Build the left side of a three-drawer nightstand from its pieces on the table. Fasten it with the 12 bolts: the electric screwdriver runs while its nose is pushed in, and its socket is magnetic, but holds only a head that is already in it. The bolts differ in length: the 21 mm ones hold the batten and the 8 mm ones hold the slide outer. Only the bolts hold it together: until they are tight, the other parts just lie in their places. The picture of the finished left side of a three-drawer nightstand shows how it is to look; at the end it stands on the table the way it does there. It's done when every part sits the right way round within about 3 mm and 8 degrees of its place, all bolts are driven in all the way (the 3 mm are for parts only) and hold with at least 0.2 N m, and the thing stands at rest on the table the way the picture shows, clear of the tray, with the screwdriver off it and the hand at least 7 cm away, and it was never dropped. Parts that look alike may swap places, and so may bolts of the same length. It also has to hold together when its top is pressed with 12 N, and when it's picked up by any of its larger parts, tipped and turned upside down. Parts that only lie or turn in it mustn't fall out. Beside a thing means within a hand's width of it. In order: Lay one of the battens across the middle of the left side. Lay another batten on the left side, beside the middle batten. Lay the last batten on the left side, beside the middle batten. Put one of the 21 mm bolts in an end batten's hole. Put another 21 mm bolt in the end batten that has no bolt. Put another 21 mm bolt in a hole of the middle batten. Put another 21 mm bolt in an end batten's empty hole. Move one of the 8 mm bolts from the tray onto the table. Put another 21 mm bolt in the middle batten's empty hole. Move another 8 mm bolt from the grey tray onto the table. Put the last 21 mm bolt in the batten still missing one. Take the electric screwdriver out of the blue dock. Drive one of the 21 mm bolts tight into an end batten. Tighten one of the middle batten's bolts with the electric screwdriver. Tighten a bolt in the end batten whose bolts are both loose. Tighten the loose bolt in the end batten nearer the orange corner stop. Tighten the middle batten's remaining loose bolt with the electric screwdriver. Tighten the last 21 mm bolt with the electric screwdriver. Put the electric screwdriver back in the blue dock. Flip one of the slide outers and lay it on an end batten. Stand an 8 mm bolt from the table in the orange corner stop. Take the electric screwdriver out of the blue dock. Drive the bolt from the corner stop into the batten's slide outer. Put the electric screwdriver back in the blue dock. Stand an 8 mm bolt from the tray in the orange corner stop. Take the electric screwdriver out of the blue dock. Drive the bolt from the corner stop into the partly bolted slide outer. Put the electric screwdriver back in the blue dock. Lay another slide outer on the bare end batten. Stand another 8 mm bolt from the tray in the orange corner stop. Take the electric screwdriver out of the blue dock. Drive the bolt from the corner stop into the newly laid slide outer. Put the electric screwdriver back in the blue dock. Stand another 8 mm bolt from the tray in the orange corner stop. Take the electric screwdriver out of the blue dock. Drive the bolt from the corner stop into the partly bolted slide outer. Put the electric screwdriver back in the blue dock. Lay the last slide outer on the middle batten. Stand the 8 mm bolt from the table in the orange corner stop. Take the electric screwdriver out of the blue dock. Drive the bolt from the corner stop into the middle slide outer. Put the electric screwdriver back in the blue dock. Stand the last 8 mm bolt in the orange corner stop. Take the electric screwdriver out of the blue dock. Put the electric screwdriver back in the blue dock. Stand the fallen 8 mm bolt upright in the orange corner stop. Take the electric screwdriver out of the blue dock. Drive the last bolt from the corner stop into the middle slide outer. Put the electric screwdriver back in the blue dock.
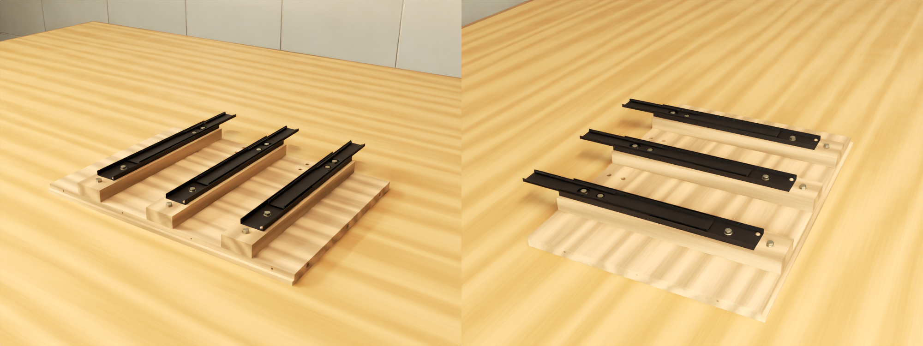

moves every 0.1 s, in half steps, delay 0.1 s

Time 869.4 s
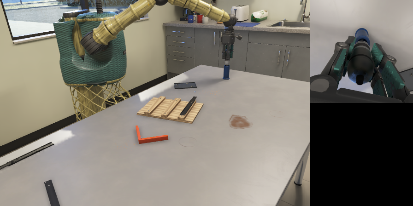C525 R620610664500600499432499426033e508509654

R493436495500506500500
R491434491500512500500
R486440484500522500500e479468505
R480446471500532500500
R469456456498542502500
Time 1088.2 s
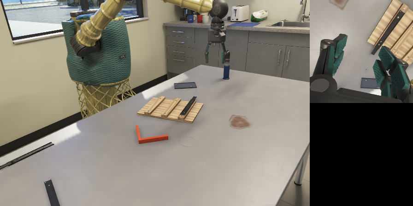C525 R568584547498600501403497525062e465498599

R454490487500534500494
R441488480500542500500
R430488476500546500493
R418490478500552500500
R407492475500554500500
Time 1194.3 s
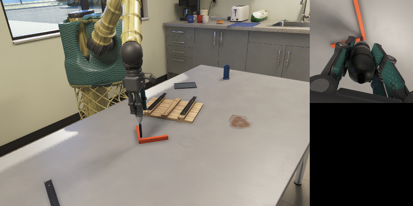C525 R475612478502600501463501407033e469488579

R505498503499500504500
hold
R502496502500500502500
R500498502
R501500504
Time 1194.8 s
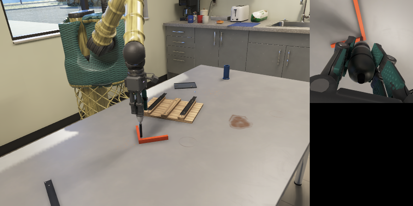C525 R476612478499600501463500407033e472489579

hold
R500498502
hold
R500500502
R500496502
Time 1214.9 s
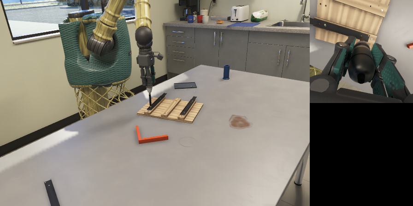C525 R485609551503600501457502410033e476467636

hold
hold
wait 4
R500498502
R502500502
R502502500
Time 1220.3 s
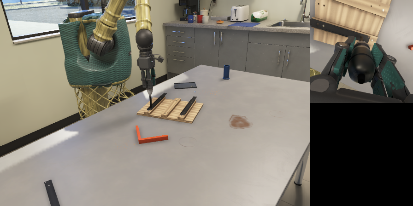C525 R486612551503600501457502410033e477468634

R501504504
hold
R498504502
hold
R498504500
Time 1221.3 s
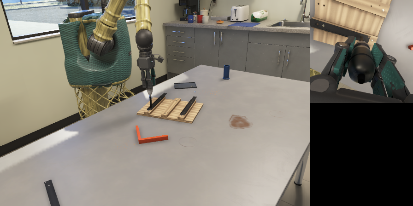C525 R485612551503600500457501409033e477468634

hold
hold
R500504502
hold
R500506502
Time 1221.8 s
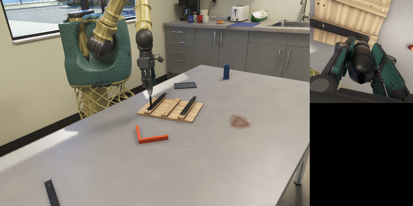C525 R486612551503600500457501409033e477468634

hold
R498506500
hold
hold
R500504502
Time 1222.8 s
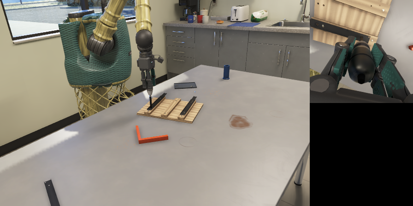C525 R485613551503600500458501409033e477468634

hold
hold
hold
hold
hold
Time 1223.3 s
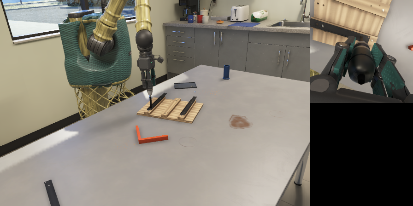C525 R486613551503600500458501409033e477468634

hold
hold
hold
hold
hold
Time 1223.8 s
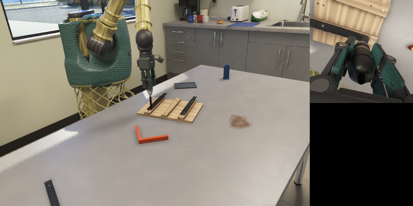C525 R486613551503600500458501409033e477468634

hold
hold
hold
hold
hold
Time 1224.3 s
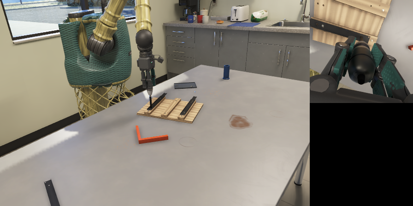C525 R486613551503600500458501409033e477468634

hold
hold
R500502502502498500500
R500498502502494500500
R500498502
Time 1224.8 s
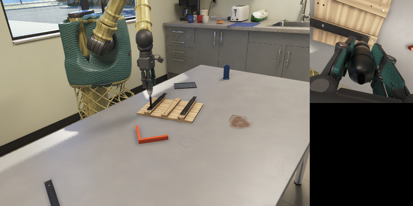C525 R486612551503600500459501409033e477468634

R500498502502498500500
R500494500
R500490500
R498486502
R499484504
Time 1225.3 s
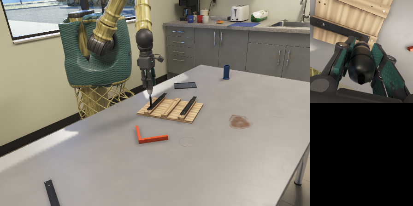C525 R486611551503600501460502408033e476468634

R498490502
hold
R500498500
hold
hold
hold
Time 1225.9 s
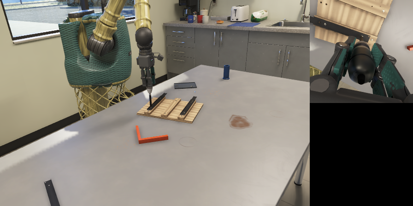C525 R485610551503600501460502408033e476467635

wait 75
R500496502
R500490500500498500500
R502484502500494500500
R511474506500486500500
R518466516500478500500
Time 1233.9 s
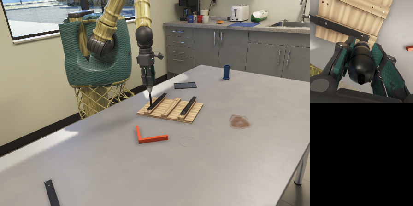C525 R486607551503600501465502406033e474466637

R526460525500468500500
R533458532500460500500
R543454542500450500500
R554452551500444500500
R567460559502440500500
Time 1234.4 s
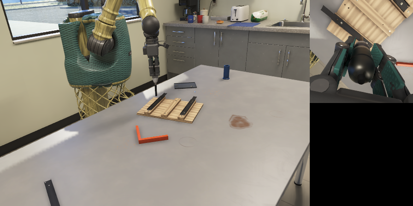C525 R495597560502600502501502400033e468462645

R576470564502438500500
R580474565502438500500
R580474567502440498500
R580478567500440498500
R580484565500440498500
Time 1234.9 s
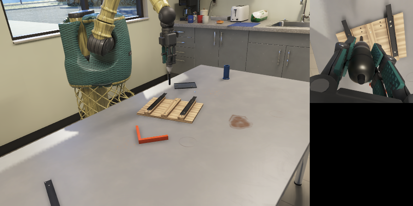C525 R518589579500600502561502421033e462459655

R580486567502442500500
R579484569502442500500
R578484567502442498500
R578488567502442498500
R582494567502444500500
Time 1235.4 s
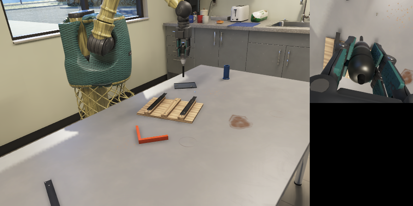C525 R538585596499600503592502460033e462459656

R584496565502444500500
R580494565502444500500e521510477
R576494566502444498500
R580492565502442498500
R582492565500442500500
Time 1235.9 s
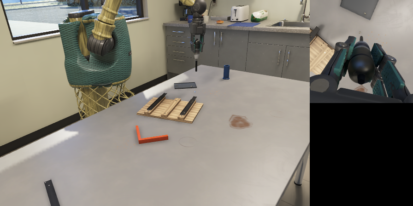C525 R562584616497600502598503520033e469462652

R582494567500444500500
R579498569502442498500
R575498568502442498500
R572498566502442498500
R575502568502440500500
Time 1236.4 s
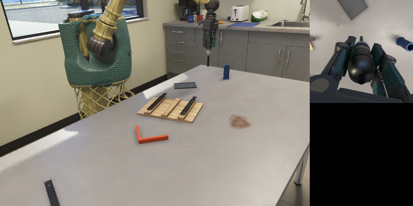C525 R584583635496600500573503569033e481469649

R576506568500440500500
R578508565500440498500
R580510563502438498500
R579512559502436500500
R575514556502438500500
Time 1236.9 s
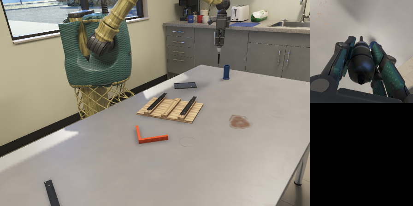C525 R606586652496600498521503598033e497483647

R562512550502444498500
R548508541500450498500
R535508531500458498500
R528508524500466498500
R519506518502476498500
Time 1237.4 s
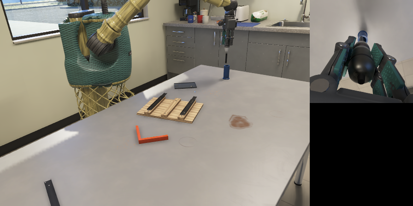C525 R619589663497600497477502597033e507494647

R509504509500484500500
R503500504500492500500
hold
hold
hold
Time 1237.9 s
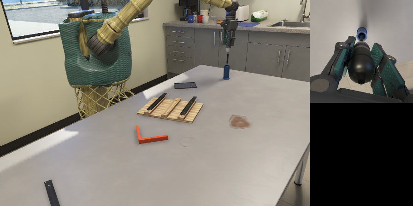C525 R620590664498600497469502595033e508496647

hold
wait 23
R500502500
R500508500
R500522500
R500536502
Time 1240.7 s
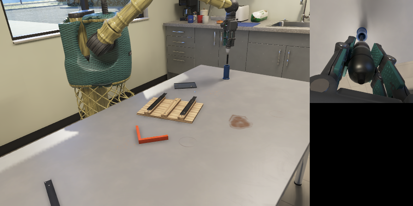C525 R620593664497600497470502595033e509496647

R500548502502500500500
R500558502
R498560500
R498556502
R498542502
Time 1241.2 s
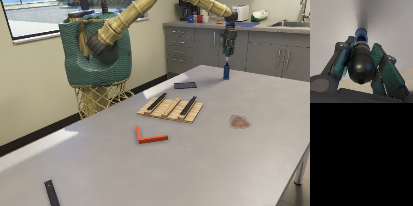C525 R620609664497600498470501595033e513502646

R500528502
R500512500
hold
R498498500
hold
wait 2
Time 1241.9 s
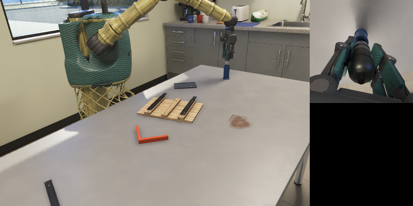C525 R620613665498600498470501595033e514504647

hold
R498500500
R498504500
R498506500
R498508502
R498508500
R498508500
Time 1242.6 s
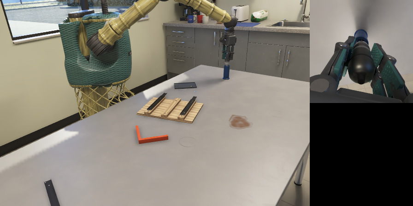C525 R620615664498600498470501595033e515504647

R500508500
R500508502
R500508502
R500496502500500500500
hold
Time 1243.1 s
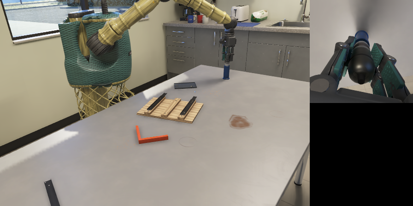C525 R620617664497600497470502595033e515505647

hold
hold
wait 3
R500498502502500498517
R501500504
hold
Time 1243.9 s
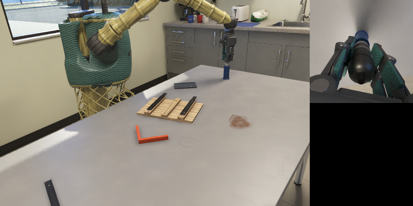C525 R620616664498600498470502595040e515505647

hold
hold
R498494498
R498488500
R498476500
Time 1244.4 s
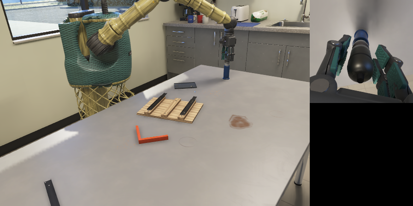C525 R620616664498600498470501595050e515504647

R500464498500500500507
R500446500
R500432502500500500508
R499428504
R497432505
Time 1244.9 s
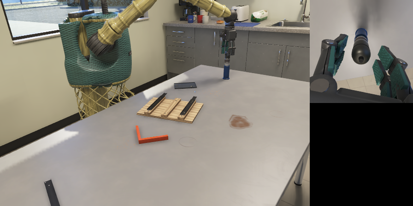C525 R620604664498600498470501595063e511500647

R498446502
R498462500
R500480500
R500492500
R500500500
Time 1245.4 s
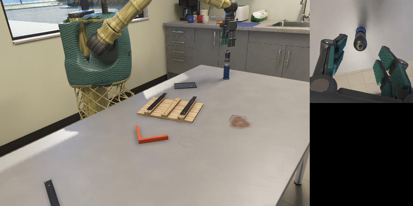C525 R619591665498600498470501595062e508495647

hold
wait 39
R498498500
R493496497500502500500
R485492492500508500500
R472488488500512502500
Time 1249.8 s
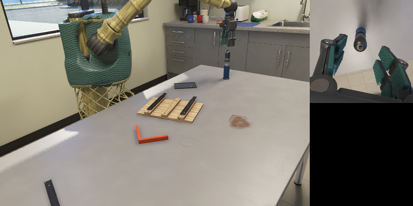C525 R619591664498600498471501596062e507494647

R460486486500516502476
R447490481500520500500
R436494475500524500474
R425494470500528500500
R416498466500530502496
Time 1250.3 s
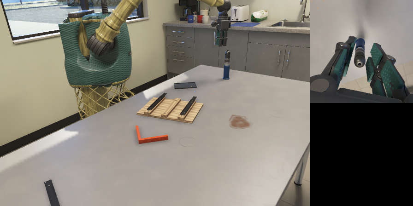C525 R602589658498600499493501600032e495481646

R410508465500528502500
R408518467500528502500
R410530467500528502500
R414538466500526502500
R417542468500524502500
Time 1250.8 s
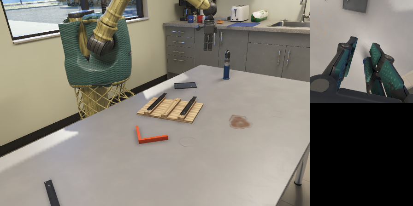C525 R578595648497600500519501598027e480469644

R419546471500524502500
R425554472500522502500
R436562475500520502500
R446574477500520502500
R453582481500518500500
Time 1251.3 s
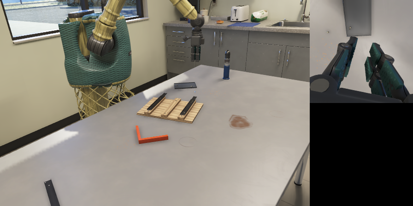C525 R560609641497600501538500593027e476467644

R459586482500516500500
R468584486500514500500
R477580491498512500500
R481576495498510500500
R486564498500506500500
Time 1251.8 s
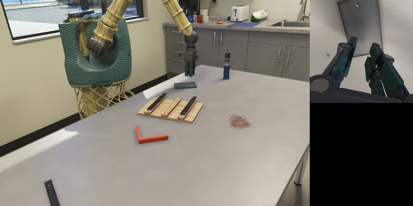C525 R550634637497600501551501586027e488475643

R490550497500504500500
R493536497500504500500
R496522501
R498510500
hold
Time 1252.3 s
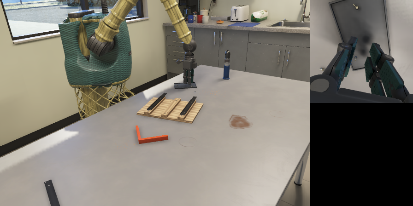C525 R549643637496600502553501585027e494480642

R500500500
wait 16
R500500500500500500495
R500502500
R498504500500500500493
R498506500
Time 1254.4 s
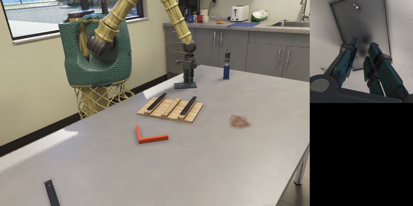C525 R549644637496600502553500585019e494480642

R498508498
R498510498
R500510500
R500510502
R500510502
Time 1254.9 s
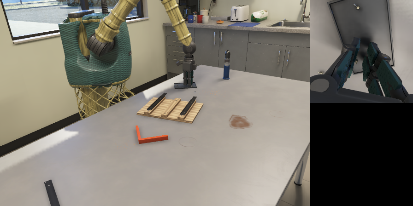C525 R548646636496600502553500585018e496482642

R498508500
R500506500
R500504500
R498502502
R498502500
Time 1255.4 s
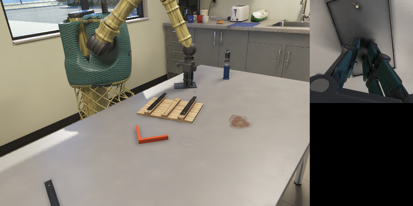C525 R548648637496600502553501585018e497483641

R500504500
hold
R500500500
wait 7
R500498500
R500498500500502500491
R500498500500502500492
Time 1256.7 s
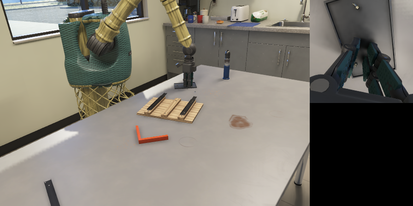C525 R548648637496600502553500585018e497483641

hold
hold
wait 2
R500502500
hold
R500504500
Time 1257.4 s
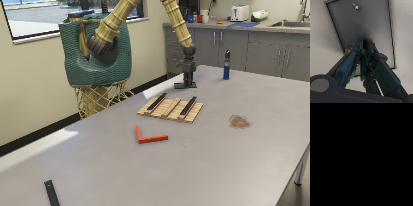C525 R548648637496600502554500584009e497483641

hold
R500500500
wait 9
R498500498500500500495
hold
R500502500500500500493
